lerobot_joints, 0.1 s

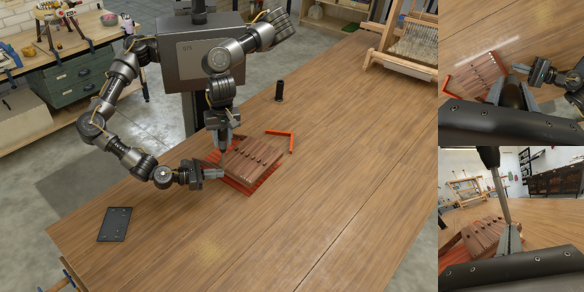R joints 67 34 -101 88 5 34 -116, 540 -11 128, 0 100 -9, 100 0 0, 2. L joints 121 -5 -114 78 -71 36 -8, 541 0 279, 0 0 -100, 0 -100 0, 35. Torso joints 688. Base. Camera 1377 -139 1008, -74 11 -66, 17 98 -3
{"right_j1.pos": 66.6, "right_j2.pos": 33.8, "right_j3.pos": -101.0, "right_j4.pos": 87.7, "right_j5.pos": 5.5, "right_j6.pos": 33.8, "right_j7.pos": -116.0, "right_grip.pos": 1, "left_j1.pos": 120.9, "left_j2.pos": -4.6, "left_j3.pos": -113.7, "left_j4.pos": 77.9, "left_j5.pos": -70.9, "left_j6.pos": 35.6, "left_j7.pos": -8.0, "left_grip.pos": 31, "t1.pos": 687.9, "forward.pos": 0.0, "left.pos": 0.0, "turn_left.pos": 0.0}

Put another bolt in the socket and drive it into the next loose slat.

{"right_j1.pos": 66.5, "right_j2.pos": 33.8, "right_j3.pos": -100.8, "right_j4.pos": 87.7, "right_j5.pos": 5.8, "right_j6.pos": 34.0, "right_j7.pos": -116.0, "right_grip.pos": 0, "left_j1.pos": 120.3, "left_j2.pos": -4.4, "left_j3.pos": -113.7, "left_j4.pos": 78.5, "left_j5.pos": -70.7, "left_j6.pos": 34.8, "left_j7.pos": -7.5, "left_grip.pos": 22, "t1.pos": 687.9, "forward.pos": 0.0, "left.pos": 0.0, "turn_left.pos": 0.0}
